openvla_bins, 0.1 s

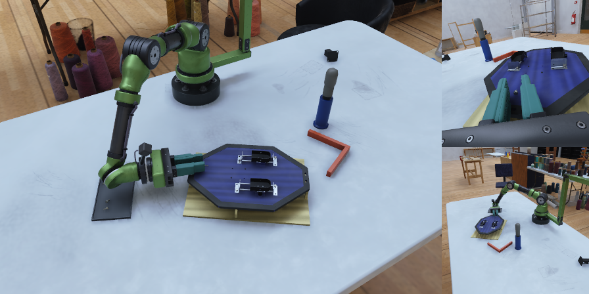R -56 41 983, 98 -13 17, 21 66 -72, 20. Camera 768, -1 -73 -68

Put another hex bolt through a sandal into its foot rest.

129 128 129 128 127 127 54
